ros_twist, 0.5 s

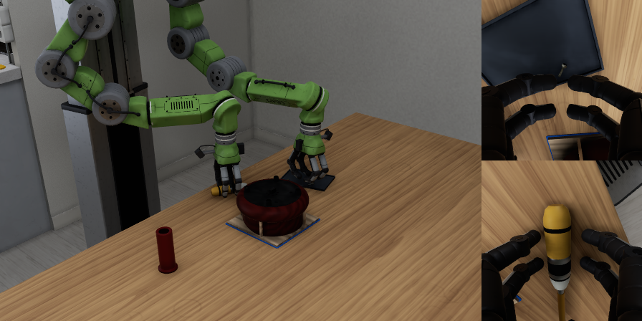R 331 1 20, 0 0 -100, -74 67 0, 45, tips 19 -31 146, 18 30 146, -18 30 146, -18 -31 146. L 520 141 28, -3 -8 -100, 94 -33 0, 10, tips 18 13 130, 18 -13 130, -18 -14 130, -18 14 130. Base. Camera 1258 -1321 883, -50 75 -43, 84 54 -4

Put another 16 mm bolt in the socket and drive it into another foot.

right_twist: {linear: {x: 0.002, y: 0.001, z: -0.001}, angular: {x: 0.00, y: 0.00, z: 0.00}}
right_gripper: {position: 0.033}
right_thumb: {thumb_x: 0.000, thumb_y: 0.007, thumb_z: 0.002}
right_index: {index_x: 0.000, index_y: -0.006, index_z: 0.001}
right_middle: {middle_x: 0.000, middle_y: -0.006, middle_z: 0.001}
right_ring: {ring_x: 0.000, ring_y: 0.007, ring_z: 0.001}
left_twist: {linear: {x: 0.000, y: 0.000, z: 0.000}, angular: {x: 0.00, y: 0.00, z: 0.00}}
left_gripper: {position: 0.010}
left_thumb: {thumb_x: 0.000, thumb_y: 0.000, thumb_z: 0.000}
left_index: {index_x: 0.000, index_y: 0.000, index_z: 0.000}
left_middle: {middle_x: 0.000, middle_y: 0.000, middle_z: 0.000}
left_ring: {ring_x: 0.000, ring_y: 0.000, ring_z: 0.000}
cmd_vel: {linear: {x: 0.000, y: 0.000}, angular: {z: 0.000}}
